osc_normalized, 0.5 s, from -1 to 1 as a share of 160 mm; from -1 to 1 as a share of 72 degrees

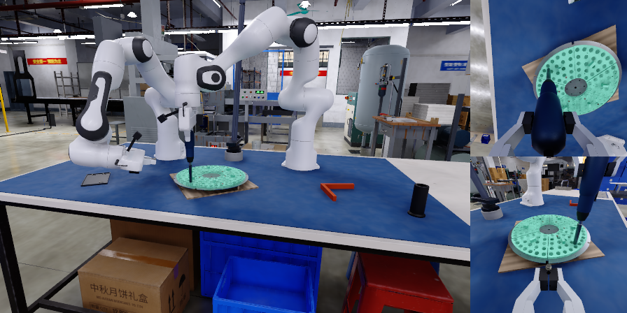R 494 -210 103, -47 87 -17, 88 47 0, 2. L 499 -54 209, 0 1 -100, -97 -25 0, 36. Camera 1406 326 380, -95 -21 -24, -22 97 1

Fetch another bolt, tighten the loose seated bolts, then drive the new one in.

[0.000, 0.000, 0.000, 0.000, 0.000, 0.000, 1.00, 0.001, -0.002, -0.009, 0.000, 0.000, 0.000, 0.33]
